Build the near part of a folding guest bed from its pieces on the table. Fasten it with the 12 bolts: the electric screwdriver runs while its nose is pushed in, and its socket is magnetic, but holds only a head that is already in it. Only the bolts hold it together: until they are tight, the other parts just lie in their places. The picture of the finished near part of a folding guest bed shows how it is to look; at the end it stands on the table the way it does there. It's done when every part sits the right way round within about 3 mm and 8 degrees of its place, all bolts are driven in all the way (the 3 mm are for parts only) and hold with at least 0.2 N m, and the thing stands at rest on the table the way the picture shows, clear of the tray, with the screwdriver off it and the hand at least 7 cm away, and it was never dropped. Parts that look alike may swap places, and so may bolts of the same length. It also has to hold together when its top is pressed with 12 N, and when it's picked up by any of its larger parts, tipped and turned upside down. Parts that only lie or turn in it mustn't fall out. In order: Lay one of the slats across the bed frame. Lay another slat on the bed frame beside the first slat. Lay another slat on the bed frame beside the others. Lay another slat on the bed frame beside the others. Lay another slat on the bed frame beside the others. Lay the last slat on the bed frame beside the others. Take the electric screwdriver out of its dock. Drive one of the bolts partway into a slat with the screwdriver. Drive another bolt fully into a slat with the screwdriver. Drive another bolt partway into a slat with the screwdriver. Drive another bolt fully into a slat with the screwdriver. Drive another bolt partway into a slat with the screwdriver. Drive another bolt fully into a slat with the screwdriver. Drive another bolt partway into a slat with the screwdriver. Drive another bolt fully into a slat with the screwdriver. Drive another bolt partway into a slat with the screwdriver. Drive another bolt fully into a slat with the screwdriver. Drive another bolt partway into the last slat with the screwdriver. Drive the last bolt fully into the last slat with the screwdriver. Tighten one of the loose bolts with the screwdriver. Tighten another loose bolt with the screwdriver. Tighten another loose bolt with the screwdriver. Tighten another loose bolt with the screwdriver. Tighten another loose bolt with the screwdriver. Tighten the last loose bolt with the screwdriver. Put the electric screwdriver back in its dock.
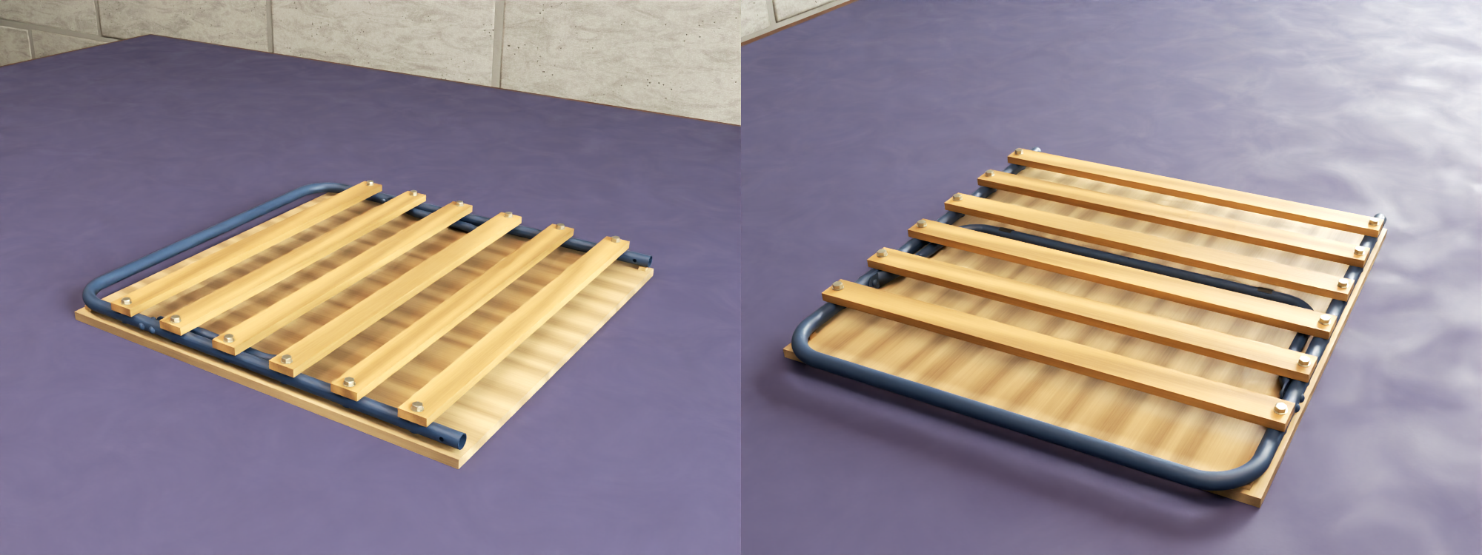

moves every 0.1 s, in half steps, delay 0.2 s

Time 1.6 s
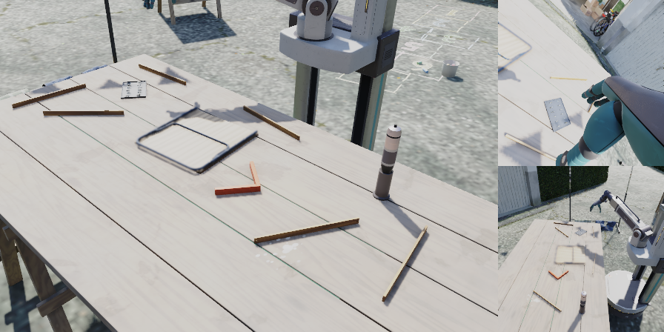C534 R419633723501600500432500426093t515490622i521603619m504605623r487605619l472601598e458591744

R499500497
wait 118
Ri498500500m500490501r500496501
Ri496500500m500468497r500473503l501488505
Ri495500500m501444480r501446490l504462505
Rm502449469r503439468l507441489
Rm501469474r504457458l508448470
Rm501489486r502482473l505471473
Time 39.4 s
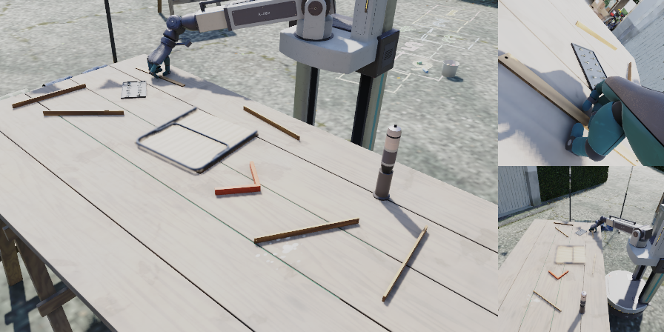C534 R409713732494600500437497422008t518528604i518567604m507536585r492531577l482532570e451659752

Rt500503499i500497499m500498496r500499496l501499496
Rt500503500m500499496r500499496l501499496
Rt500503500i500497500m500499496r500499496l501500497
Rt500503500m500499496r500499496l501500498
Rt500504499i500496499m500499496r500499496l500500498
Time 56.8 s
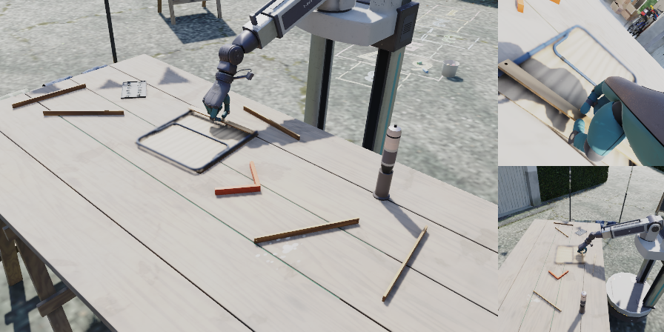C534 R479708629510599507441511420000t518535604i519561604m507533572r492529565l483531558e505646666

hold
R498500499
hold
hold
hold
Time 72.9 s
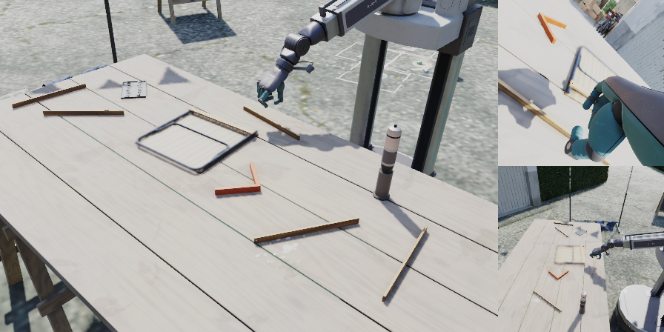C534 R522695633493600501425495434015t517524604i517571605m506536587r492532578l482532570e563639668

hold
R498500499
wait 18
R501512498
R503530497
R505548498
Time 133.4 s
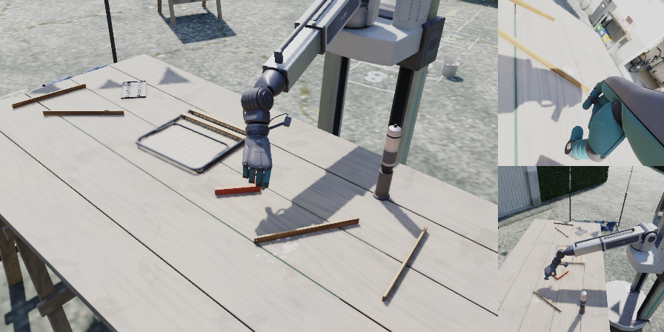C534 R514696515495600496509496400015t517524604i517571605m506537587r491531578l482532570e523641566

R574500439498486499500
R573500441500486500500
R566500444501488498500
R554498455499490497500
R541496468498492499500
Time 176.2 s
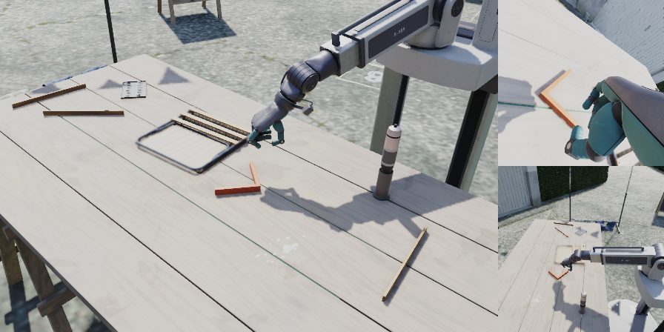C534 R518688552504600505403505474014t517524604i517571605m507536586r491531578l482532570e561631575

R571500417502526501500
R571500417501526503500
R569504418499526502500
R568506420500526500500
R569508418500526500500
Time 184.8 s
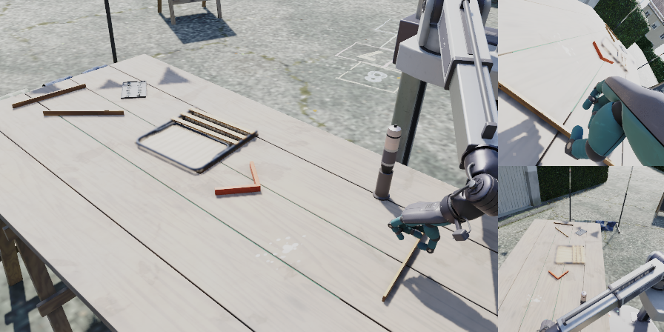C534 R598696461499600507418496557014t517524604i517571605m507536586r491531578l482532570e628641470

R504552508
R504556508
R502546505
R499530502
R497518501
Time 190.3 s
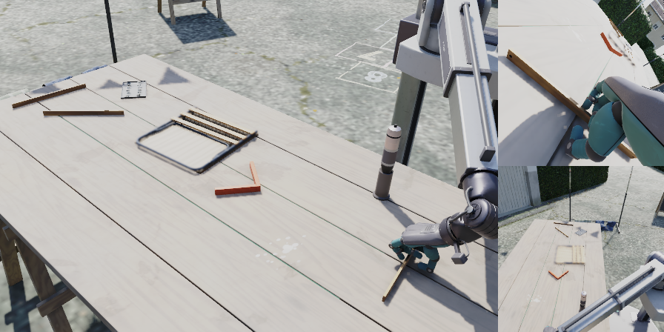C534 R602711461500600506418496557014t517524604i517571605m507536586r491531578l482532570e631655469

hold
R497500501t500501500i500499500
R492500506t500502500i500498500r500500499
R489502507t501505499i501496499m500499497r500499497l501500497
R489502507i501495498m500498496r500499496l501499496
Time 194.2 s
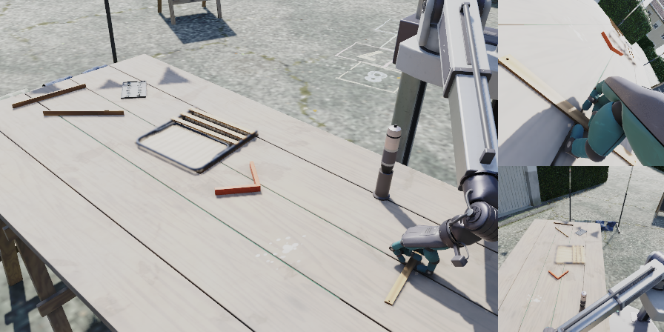C534 R601713460500600507418496557012t517526604i517570605m507537586r491531578l482532570e631656468

R499508502
R498500499
R498498499
hold
hold
hold
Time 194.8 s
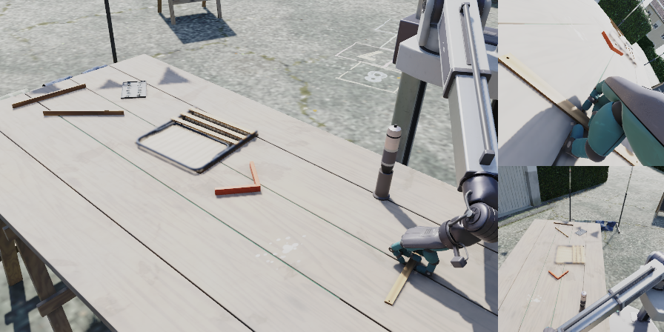C534 R601713460500600506418496557012t517526604i517570605m507537586r491531578l482532570e631657468

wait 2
Rt500501500i500499500
R500500500
R500502500t500504500i500496499m500499498r500499497l501500498
Rt500504499i501495498m500498496r500499496l501499496
Rt500504499m500498496r500499496l502499496
Rt500503499i500497499m500498496r500499496l501499496
Rt500503500i500498500m500498496r500499496l501499496
Ri500498500m500499496r500499496l501499496
Rt500503500i500497500m500499496r500499496l501500497
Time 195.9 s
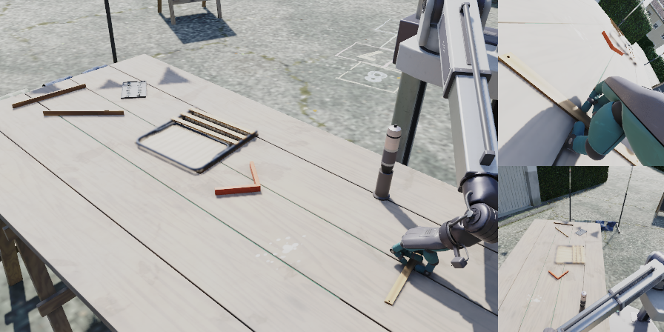C534 R601714460500600506418496557003t517531603i518564603m507534582r492530574l483531565e631657468

Rm500499496r500499496l501500498
Rt501503499i501497499m500499496r500499496
Rt501504499i501496499m500500496r500500496l500501499
Rl500501499
Rt500505499m500500497r500500497l500501499
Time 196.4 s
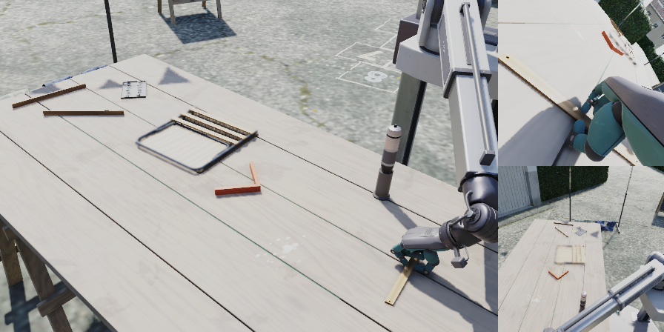C534 R601713460500600506418496557000t517533603i518562604m507532575r492529569l484530560e631657468

R497502501t500505498r500500497
Rt500504498m500500499
Rm500500501r500501498l500500501
hold
hold
Rr500500498
Rm500500499l501500500
hold
hold
Ri500497499
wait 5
R497500501
R497496501497500501500
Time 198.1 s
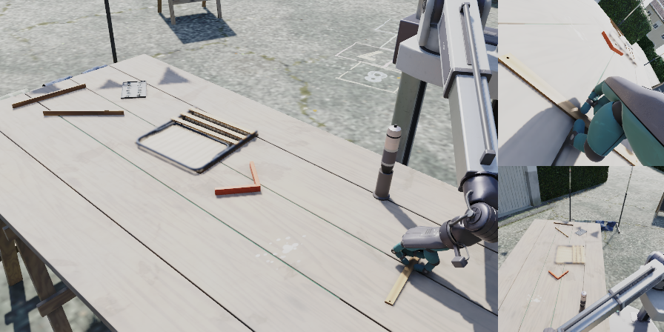C534 R601713460500600506418496557000t518534604i519561604m507532572r492529565l483531558e631657468

R497490503494500504500
R499482504492500506500t500505498i501495498
R499474502492500506500
R499464502
R498460499
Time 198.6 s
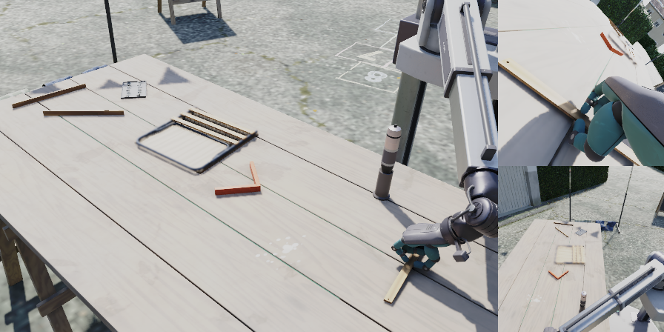C534 R601711461497600502418496557000t518535604i519561604m507532572r492529565l483531558e632655470

R498460499
R497468501
R497480501
hold
hold
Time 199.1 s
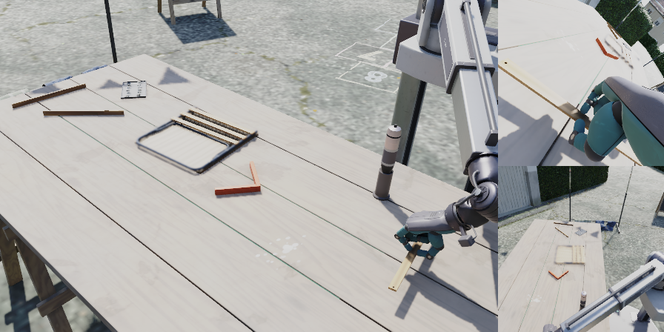C534 R601701461496600501418496557000t517535604i519561604m507532572r492529565l483531558e633647472

hold
hold
Ri501495497
hold
hold
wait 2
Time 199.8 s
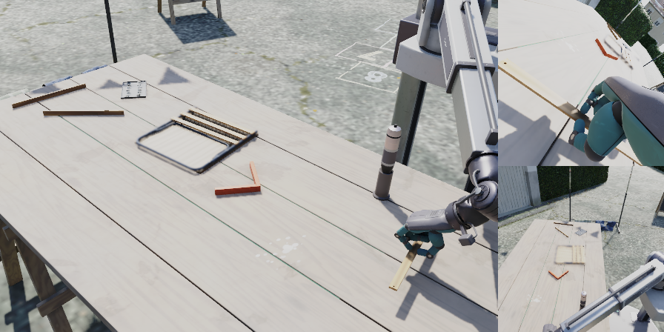C534 R601701461496600501418496557000t517535604i519561604m507532572r492529565l483531558e632646472

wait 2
R497498503498496499500
R493496508499490497500
R486492516501480498500
R480488521501472498500
R478488526501466498500
R478486528501464496500
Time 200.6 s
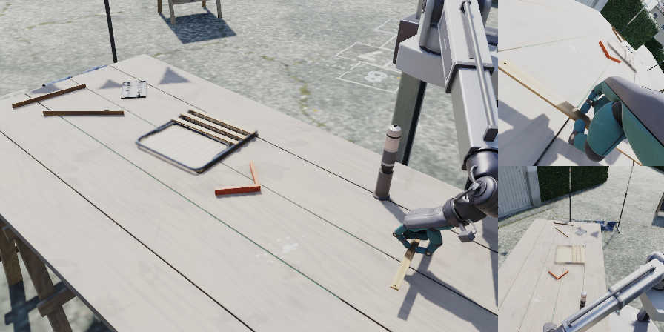C534 R600700462497600500414497551000t517535604i519561604m507532572r492529565l483531558e632645475

R479486529499462496500
R478486528499462497500
R477488530499464497500
R478488528501464496500
R476486528501464496500
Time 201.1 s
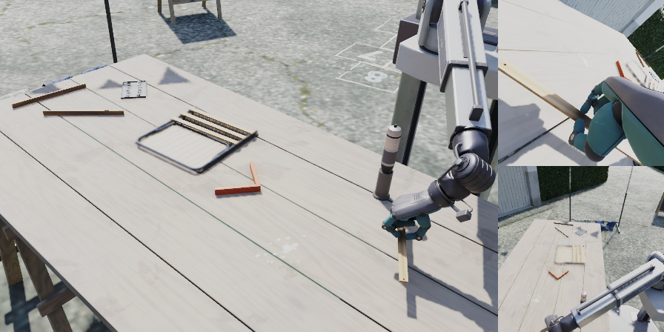C534 R595697469500600500402500520000t517535604i519561604m507532572r492529565l483531558e628641491

R476486528499462497500
R475486529499462497500
R478488528499464497500
R476488528499464496500t501504498
R476488528501464496500
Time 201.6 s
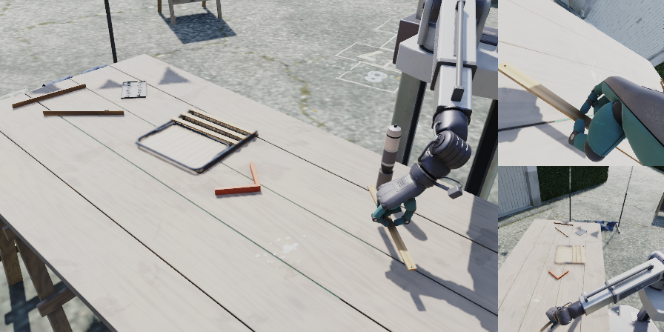C534 R589694476503600501401503486000t517535604i519561604m507532572r492529565l483531558e622637507

R475486529501464498500
R475486529499464497500
R475486529499462496500
R475488529501462496500
R475488529501464496500
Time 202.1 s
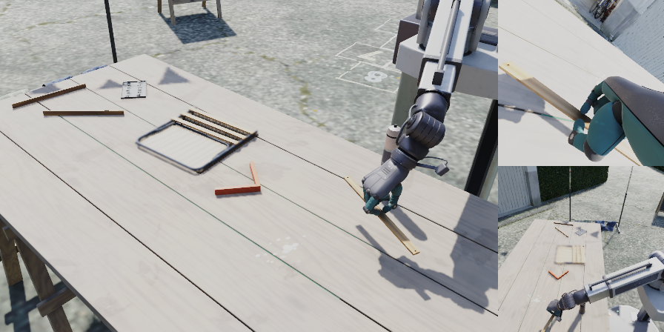C534 R584691484505600503411506454000t518534604i519561604m507532572r492529565l483531558e614633521

R476486528499464496500
R479488524499468497500t500505498
R482490521501474498500
R486494516501482498500
R488496511501488498500
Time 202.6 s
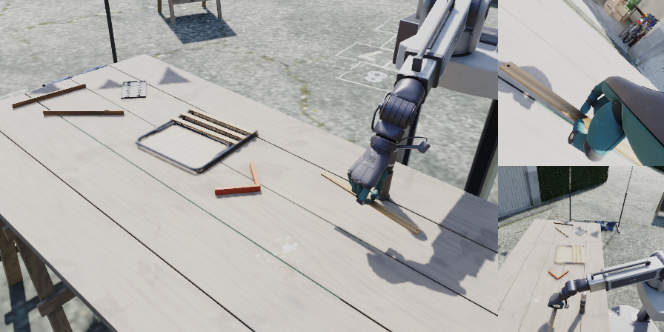C534 R578687491507600505431509428000t518534604i519561604m507532572r492529565l483531558e603630532

R492498506501492498500
R494500504501494498500
hold
hold
hold
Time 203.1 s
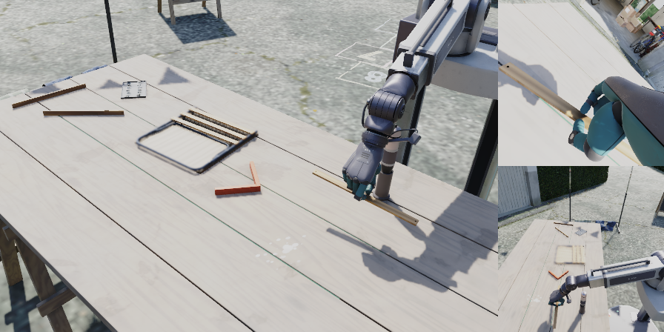C534 R576686494508599506440510421000t518534605i519561604m507532572r492529565l483531558e599629535

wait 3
B500498500
B500493500
B500486500
B500479500
B500471500
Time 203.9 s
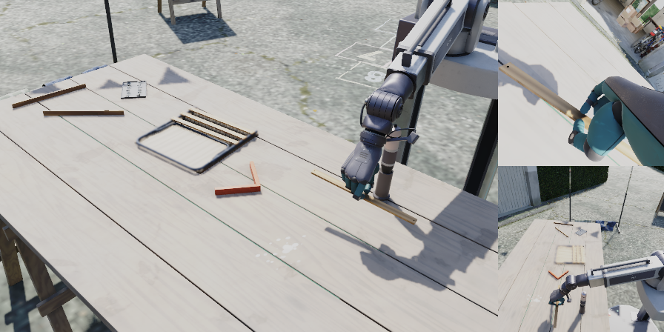C534 R575686495508599506440510421000t518534605i519561604m507532572r492529565l483531558e598629536

B500465500
B500458500
B500452500
B500447500
B500442500
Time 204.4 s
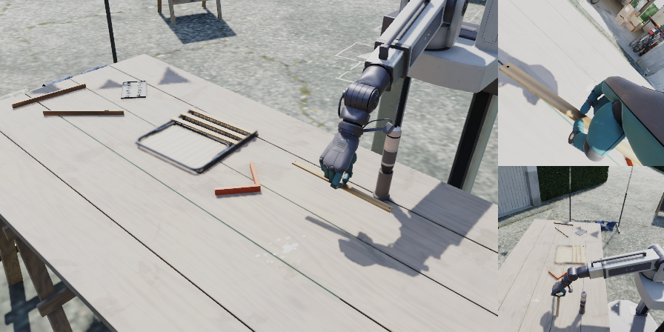C534 R562686507508599506440510421000t518534605i519561604m507532572r492529565l483531558e586629547

Rt499505497 B500437500
B500433500
B500430500
B500428500
B500426500
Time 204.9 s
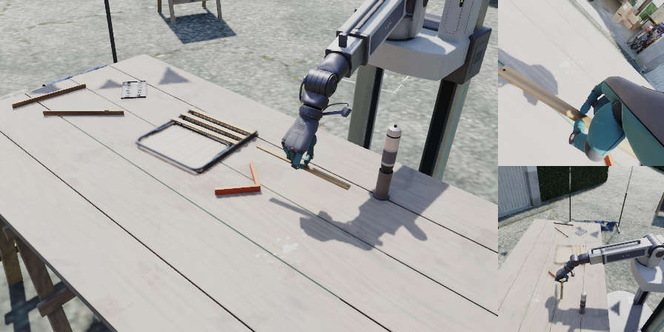C534 R538686529508599506440510421000t517534605i519561604m507532572r492529565l483531558e564629568

B501425500
B501425500
B500425500
B500425500
B500428500
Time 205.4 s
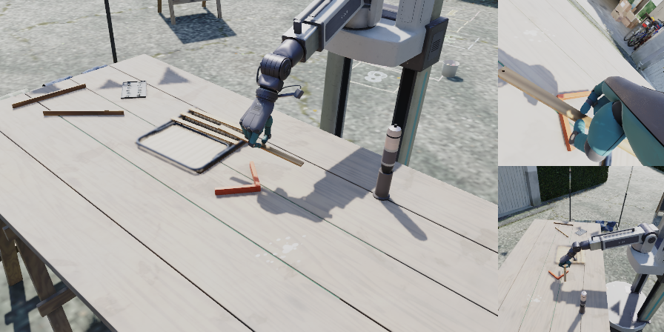C534 R509686555508599506440510421000t517534605i519561604m507532572r492529565l483531558e535629595

Rt501505497 B500431500
B500434500
B500437500
B500442500
B500448500
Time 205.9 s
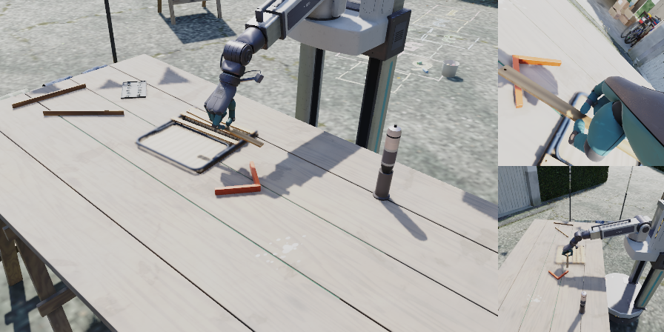C534 R483686581508599506440510421000t518534605i519561604m507532572r492529565l483531558e508629620

B500453500
B500459500
B500466500
B500473500
B500480500
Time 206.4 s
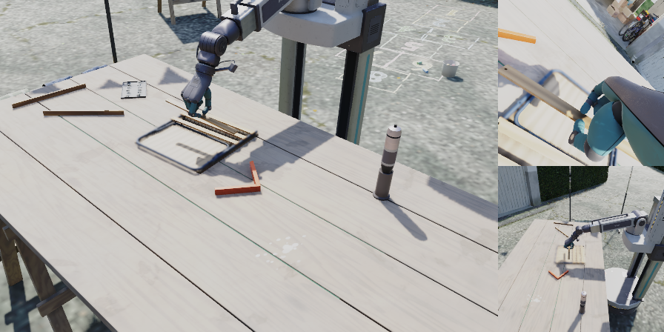C534 R464686598508599506440510421000t518534605i519561604m507532572r492529565l483531558e489629638

B500487500
B500494500
hold
hold
hold
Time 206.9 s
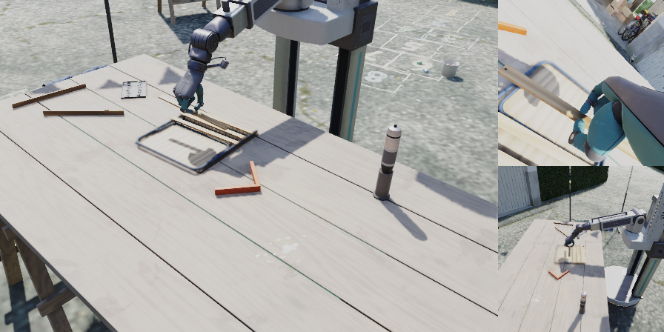C534 R459686603508599506440510421000t518534605i519561604m507532572r492529565l483531558e482629645

hold
hold
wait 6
R498506499
R500518500
R500532500
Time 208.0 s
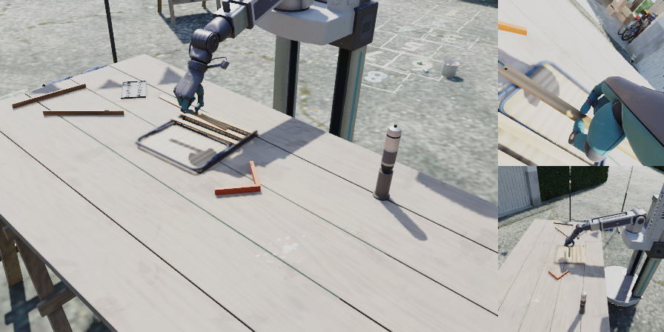C534 R459686603508599506440510421000t518534605i519561604m507532572r492529565l483531558e482629645

R500544500
R500544500
R502536501
R502524501
R500516500
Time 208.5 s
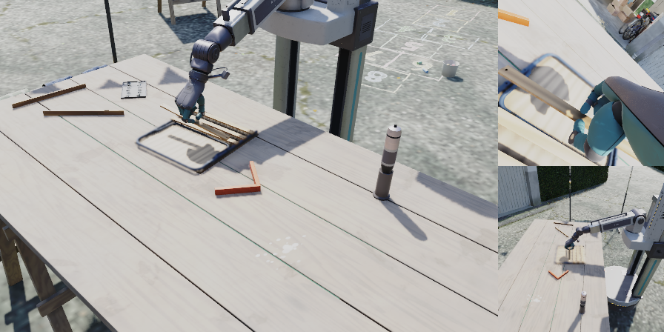C534 R459696603508599506440510421000t518534604i519561604m507532572r492529565l483531558e482636644

R498508499
R497504501
hold
hold
hold
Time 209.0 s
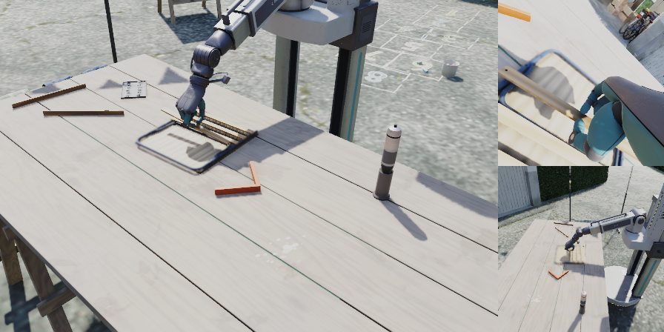C534 R460699603508599506440510421000t518534604i519561604m507532572r492529565l483531558e482639644

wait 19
Ri500496498
hold
hold
hold
hold
hold
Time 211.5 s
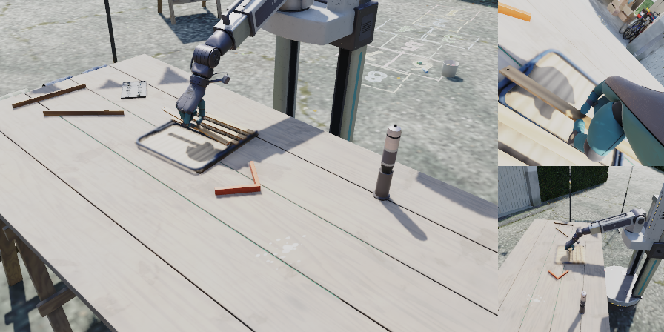C534 R460699603508599506440510421000t518534604i519561604m507532571r492529565l483531558e482639644

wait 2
R498504499
R498518499499500502500
R496530501
R496534501498498499500
R497530501
R497522501
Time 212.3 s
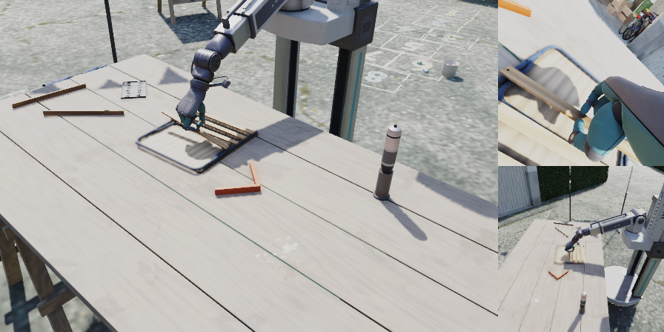C534 R459703603507600506440509420000t518535604i519561604m507532571r492529565l483531558e482642644

R498514499t500505497
R498506499
hold
hold
hold
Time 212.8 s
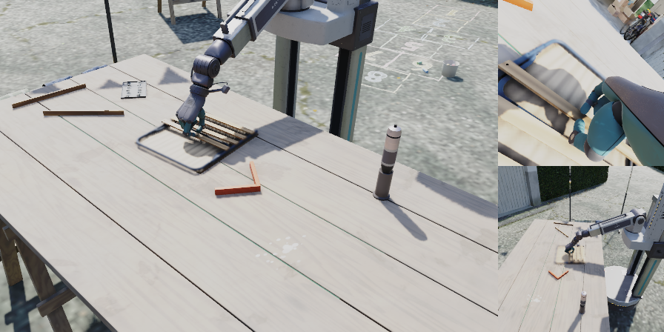C534 R459707603508600506441509420000t518535604i519561604m507532571r492529565l483531558e482647644

hold
Ri501495498
hold
hold
R497502501
R497504501
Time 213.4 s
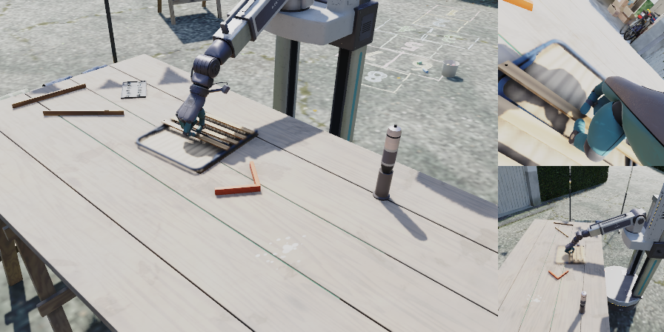C534 R459707603508600506441509420000t518535604i519560604m507532571r492529565l483531558e482647644

R500504500
R500504500
hold
R498500499
hold
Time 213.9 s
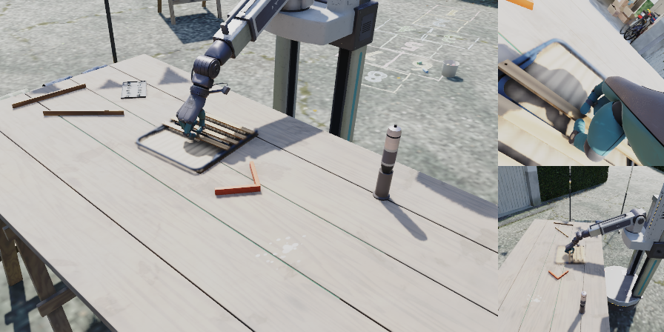C534 R459708603508600505441509420000t518535604i519560604m507532571r492529565l483531558e482647644

hold
R497500501
hold
Rt500504498
Ri501495497
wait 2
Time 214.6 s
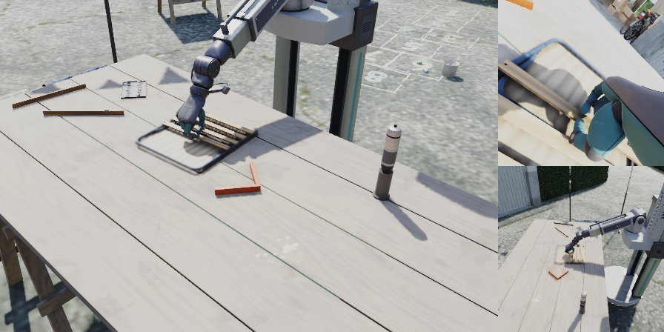C534 R459708603508600506441509420000t518535604i519560604m507532571r492529565l483531558e482647644

hold
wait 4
Rt500504498i501496498
Rt500502499i500498499r500500499
Rt500499500i500501500r500501500
Rr499500500
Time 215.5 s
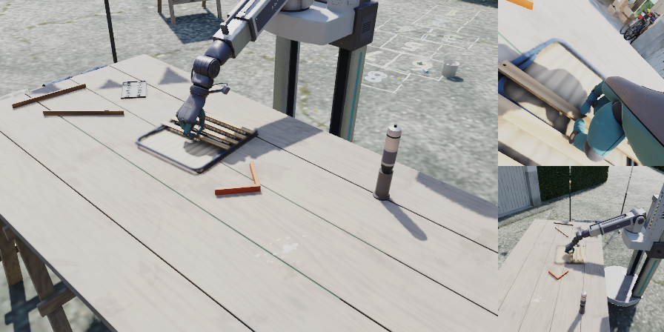C534 R459708603508600506441509420000t518535604i519560604m507532571r492529565l483531558e482647644

Rt500499500i500501500r500500499
Rt500498500i500502500r500500499
Rt500497500i499503501m500500501r500500501l500500501
Rt500494500i499506501m500501508r499500503l499501504
Rm500502509l499500506
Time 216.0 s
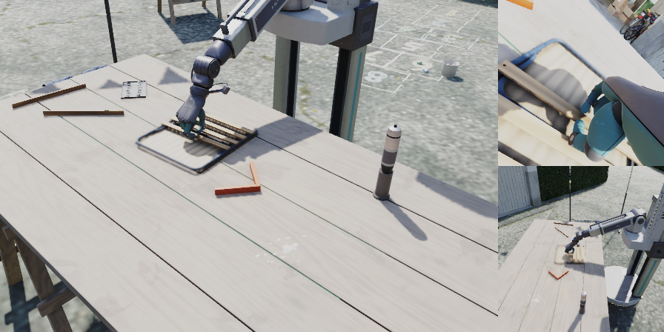C534 R459708603508600506441509420000t517533604i519562604m507532572r492529565l483531558e482647644

Rm499503509r500499506l500501509
Rm499503508r500500506
Rm500501505r500500505l500501504
Rm500501503r500501503l500501502
Rm500501502r500501502l500501502
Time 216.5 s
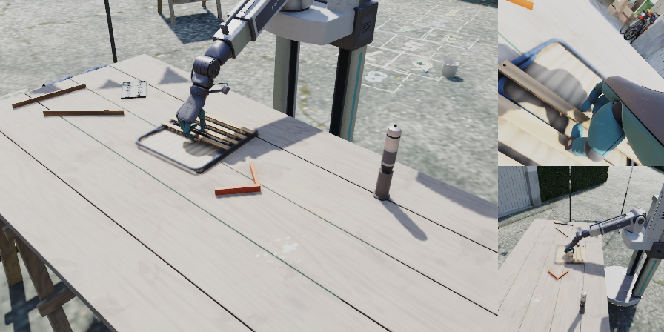C534 R459708603508600506441509420009t518527604i518568605m506535584r492529574l482532567e482647644

hold
Rr499501502
Rl500500501
hold
hold
Rl501500501
hold
hold
Rl500500501
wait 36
R498498499
R497484501
R493468502t500499500i500501500
R468458506499494502500t499497500i499503500
R437456512499484504500i499503500
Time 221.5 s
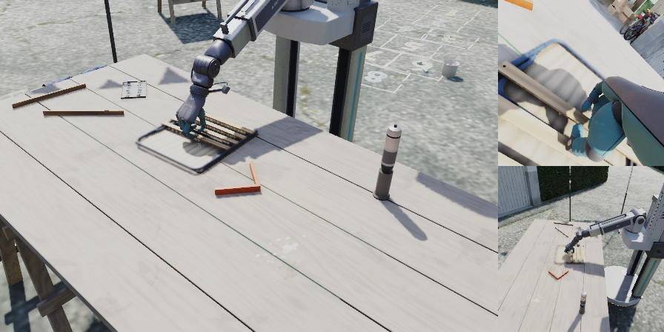C534 R459707603508600506441509420010t518527604i518568605m506536587r491531578l482532570e482646644

R412462516497478503500t500498500
R400472520497476503500
R394478520496474505500
R393484522496472505500
R393486522496472505500
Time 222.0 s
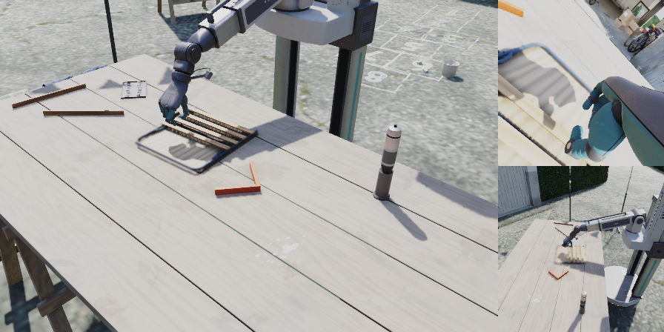C534 R443697606505600504453506412014t517524604i517571605m506536587r491531578l482532570e466638648

R392488524495474507500
R392492524495474507500
R392496524496472505500
R390500523496472505500
R393504522496474505500
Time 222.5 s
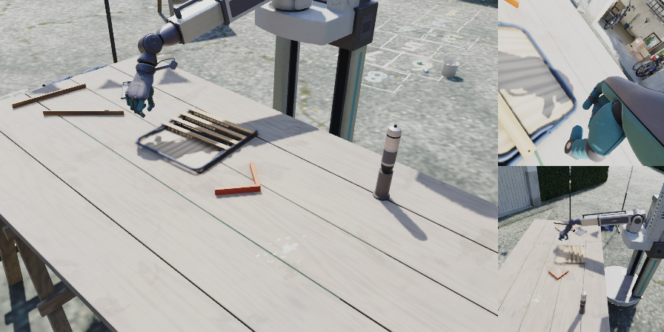C534 R415693612499600501476501403014t517524604i517571605m506536587r491531578l482532570e438637654

R404508520496476505500
R420510517497480503500
R440510513497486503500
R459508509499490502500
R475506506499494502500
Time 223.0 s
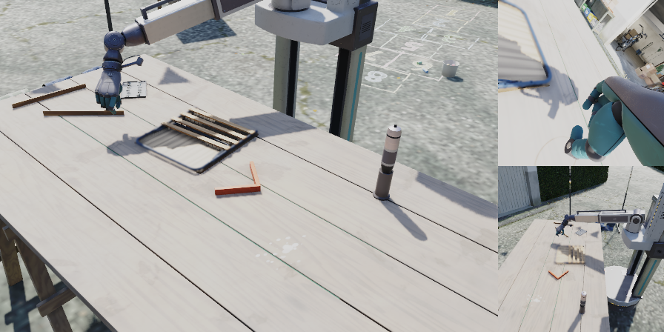C534 R389694617496600497499496400014t517524604i517571605m506536587r491531578l482532570e409640659

R484504503500496500500
R491502501500498500500
R496500501
hold
hold
